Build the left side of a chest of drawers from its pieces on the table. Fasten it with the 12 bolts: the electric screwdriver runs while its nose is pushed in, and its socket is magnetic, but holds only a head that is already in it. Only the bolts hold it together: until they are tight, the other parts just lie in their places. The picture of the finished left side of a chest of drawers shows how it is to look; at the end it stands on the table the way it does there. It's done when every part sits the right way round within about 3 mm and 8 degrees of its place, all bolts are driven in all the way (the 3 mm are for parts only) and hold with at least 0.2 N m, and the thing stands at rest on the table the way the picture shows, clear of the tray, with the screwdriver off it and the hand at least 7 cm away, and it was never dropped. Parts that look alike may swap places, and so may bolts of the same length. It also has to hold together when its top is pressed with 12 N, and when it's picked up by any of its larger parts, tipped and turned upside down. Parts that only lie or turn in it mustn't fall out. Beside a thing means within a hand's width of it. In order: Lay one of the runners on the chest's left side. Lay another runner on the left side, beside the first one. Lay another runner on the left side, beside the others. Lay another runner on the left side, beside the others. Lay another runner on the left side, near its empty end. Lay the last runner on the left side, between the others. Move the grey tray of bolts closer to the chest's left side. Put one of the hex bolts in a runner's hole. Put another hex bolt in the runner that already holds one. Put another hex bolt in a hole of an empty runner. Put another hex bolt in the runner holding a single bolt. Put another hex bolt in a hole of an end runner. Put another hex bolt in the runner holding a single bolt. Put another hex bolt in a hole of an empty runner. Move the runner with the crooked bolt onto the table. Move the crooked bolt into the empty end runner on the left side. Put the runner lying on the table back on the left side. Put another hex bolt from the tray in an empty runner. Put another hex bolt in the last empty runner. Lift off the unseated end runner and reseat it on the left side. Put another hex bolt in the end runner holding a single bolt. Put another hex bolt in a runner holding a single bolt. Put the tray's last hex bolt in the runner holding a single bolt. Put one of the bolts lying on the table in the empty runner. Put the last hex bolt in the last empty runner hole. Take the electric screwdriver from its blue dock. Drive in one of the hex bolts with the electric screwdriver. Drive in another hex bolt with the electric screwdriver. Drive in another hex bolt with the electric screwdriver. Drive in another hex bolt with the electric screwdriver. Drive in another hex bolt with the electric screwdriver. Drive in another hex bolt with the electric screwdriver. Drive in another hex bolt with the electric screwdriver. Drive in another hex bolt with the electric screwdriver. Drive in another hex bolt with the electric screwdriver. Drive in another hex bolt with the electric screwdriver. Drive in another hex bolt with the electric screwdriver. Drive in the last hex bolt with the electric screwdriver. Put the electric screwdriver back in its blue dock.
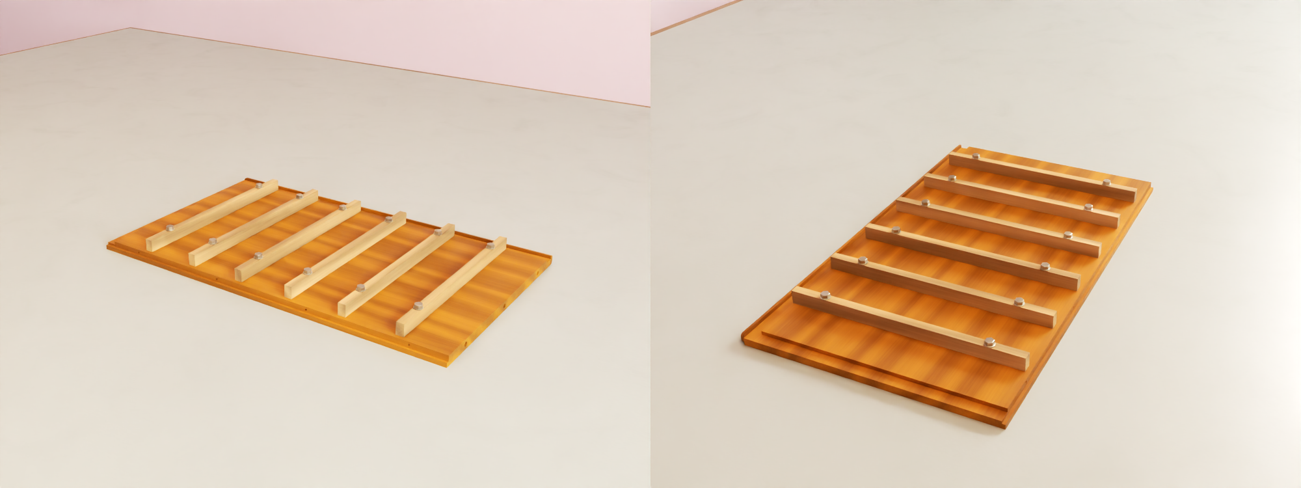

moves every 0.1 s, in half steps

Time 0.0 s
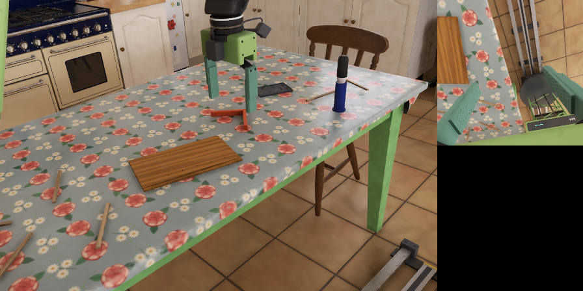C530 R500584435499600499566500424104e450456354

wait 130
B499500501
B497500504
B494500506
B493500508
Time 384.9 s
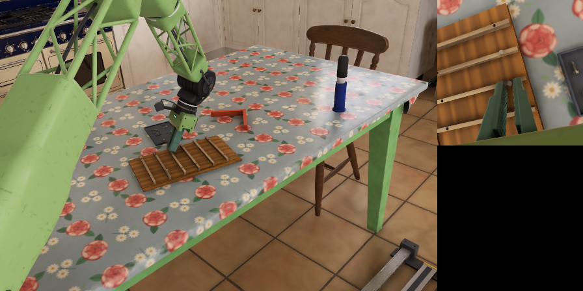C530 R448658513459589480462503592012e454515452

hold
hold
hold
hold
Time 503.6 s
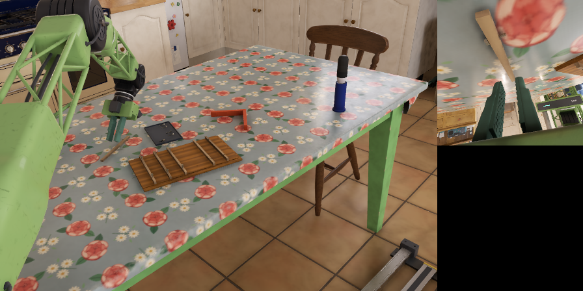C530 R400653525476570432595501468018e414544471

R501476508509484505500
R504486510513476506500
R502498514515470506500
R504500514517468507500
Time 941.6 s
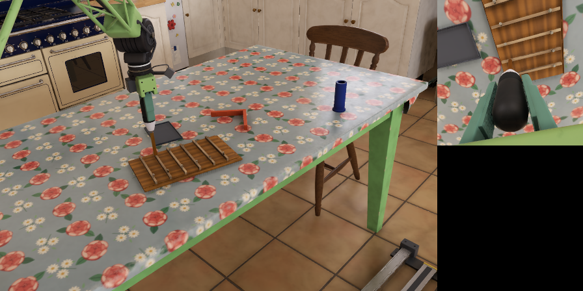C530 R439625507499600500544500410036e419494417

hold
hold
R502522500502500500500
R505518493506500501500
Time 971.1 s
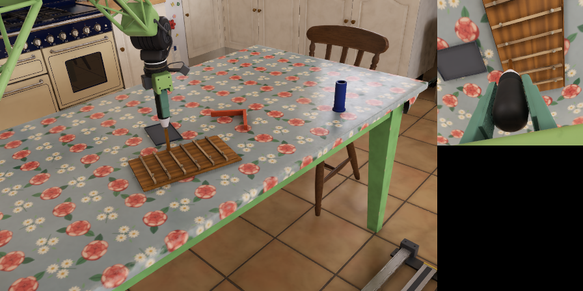C530 R449625511497600503544504410036e425497419

R514516475517500507500
R514516473517500507500
R514516473515500506500
R514516472515500506500
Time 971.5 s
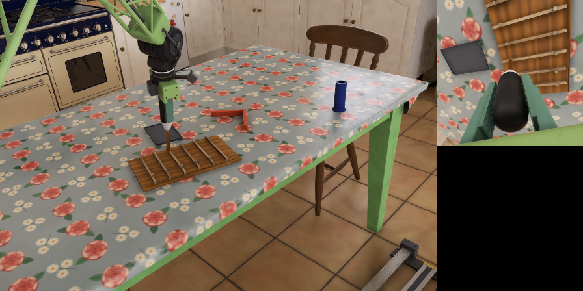C530 R452626506488597521543523413036e430490411

R514514472515500506500
R512512474511500504500
R508510476509500503500
R507508483504502499500
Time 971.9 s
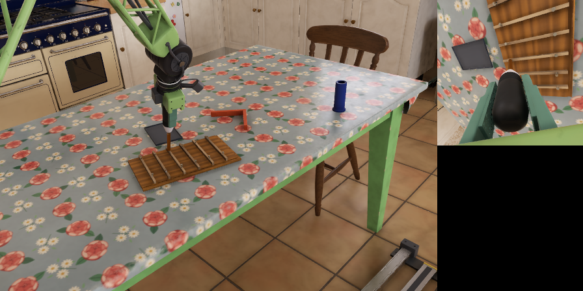C530 R454627502482592534540539417036e435486405

R503504491498500498500
R500498498
R500490500
R501480504495500497500
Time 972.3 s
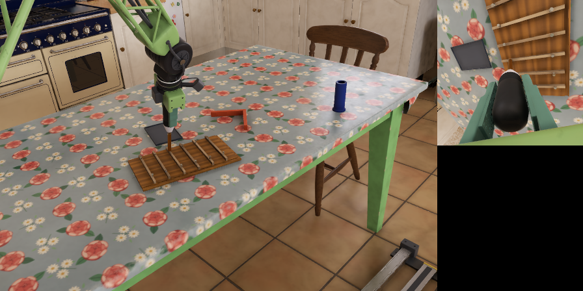C530 R454626502483593532541536416036e435485405

R506470509491500495500
R509470521483500493500
R513474532474500488500
R517480544469500485500
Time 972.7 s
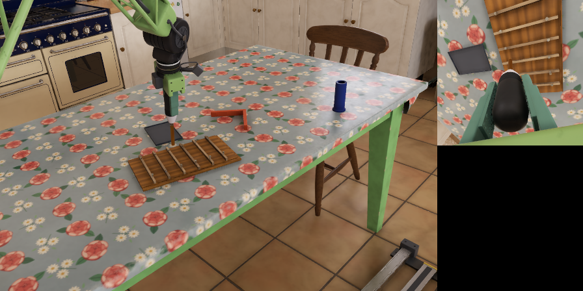C530 R456619507490598518543520412036e432487407

R520486549469500485500
R517492544473500486500
R513496530482500489500
R506496515491500493500
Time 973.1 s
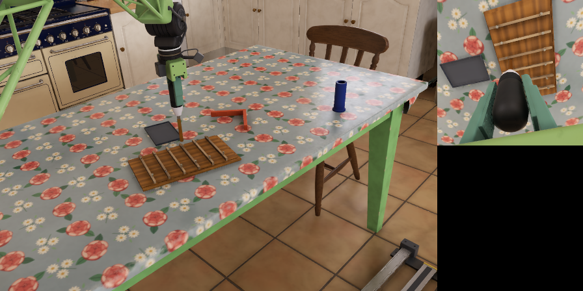C530 R460618514499600501544501410036e430497417

hold
hold
hold
hold
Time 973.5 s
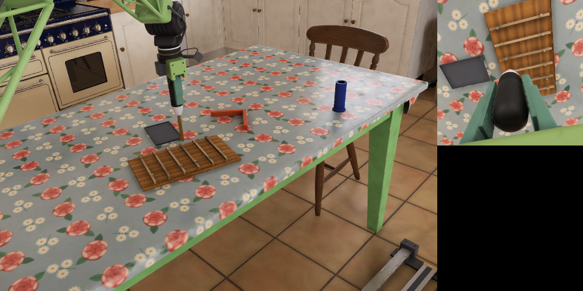C530 R460618515500600500544500410036e430498418

hold
hold
hold
hold
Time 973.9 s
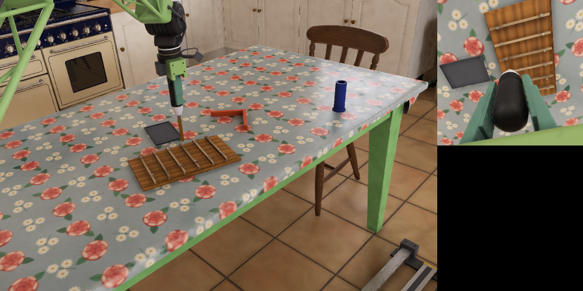C530 R460618515500600500544500410036e430498418

hold
hold
hold
hold
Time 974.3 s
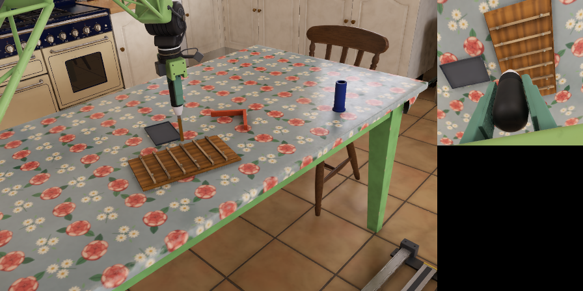C530 R460618515500600500544500410036e430498418

hold
hold
hold
hold
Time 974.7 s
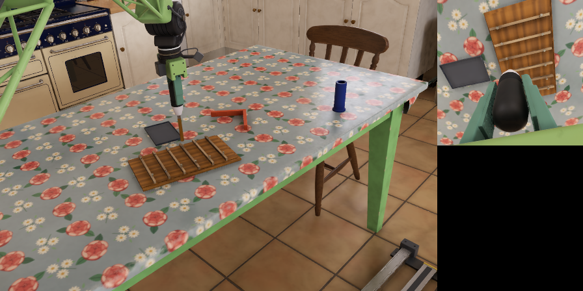C530 R460618515500600500544500410036e430498418

hold
hold
hold
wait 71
R500500502
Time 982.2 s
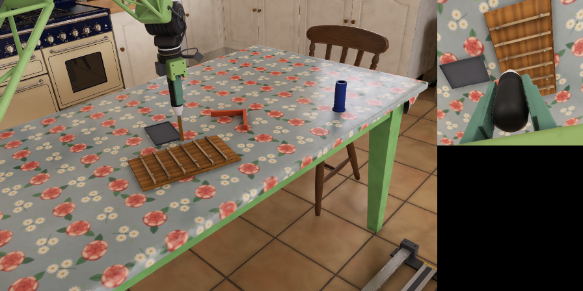C530 R460618515500600500544500410036e430498418

R499504508
R500508512
R500512514
R500512512
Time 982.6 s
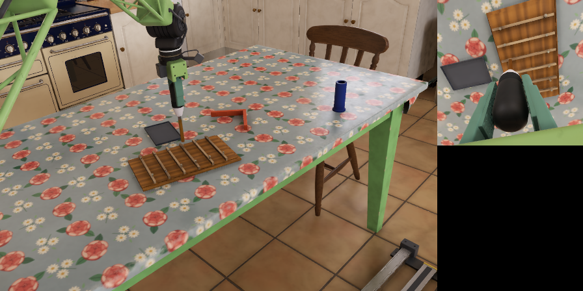C530 R460620517500600500544500410036e430501420

R499510508
R498504502
hold
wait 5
R500500498
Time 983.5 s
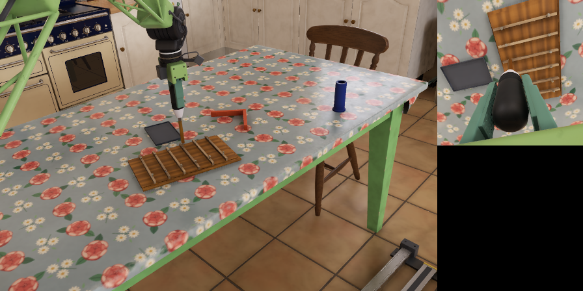C530 R460621518500600500544500410036e430502421

R500502498
R498502498
R498502498
hold
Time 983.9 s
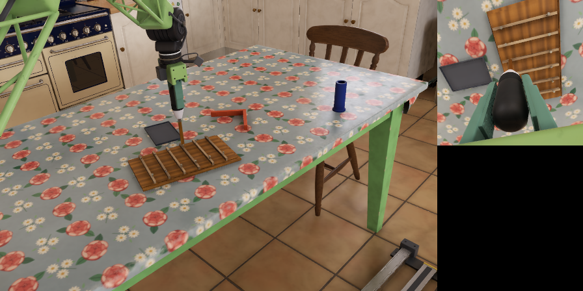C530 R459622518500600500544500410036e430502421

hold
hold
R498498500
hold
R498498500
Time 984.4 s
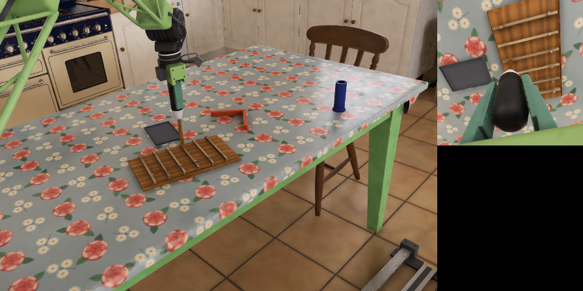C530 R459622518500600500544500410036e430502421

R498498500
R496498501
hold
hold
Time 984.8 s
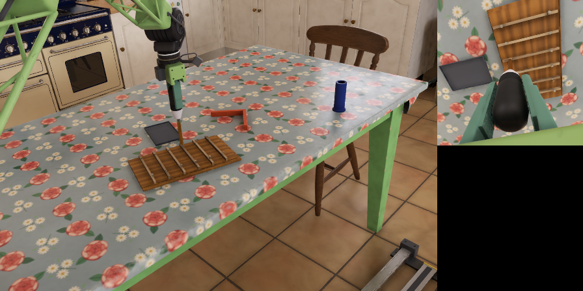C530 R458622518500600500544500410036e430502421

hold
hold
hold
hold
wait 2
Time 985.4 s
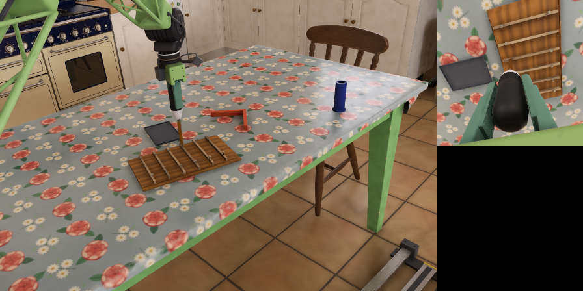C530 R458622518500600500544500410036e430502421

R500496500
R500490498
R499484496
R501478492
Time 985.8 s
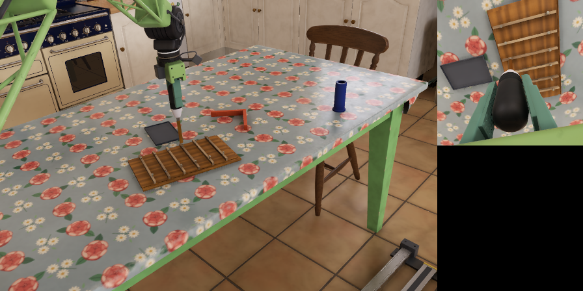C530 R458620517500600500544500410036e430501420

R502476489
R504480489
R505486491
hold
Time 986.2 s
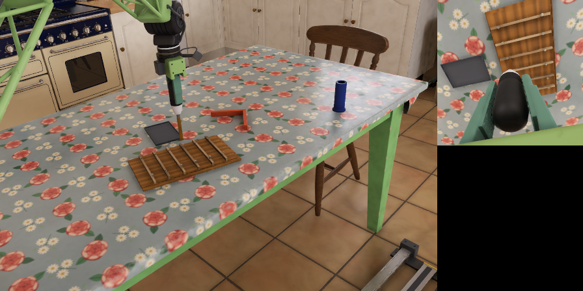C530 R459617515500600500544500410036e430498418

R500494498
hold
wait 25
R500500502
R499506506
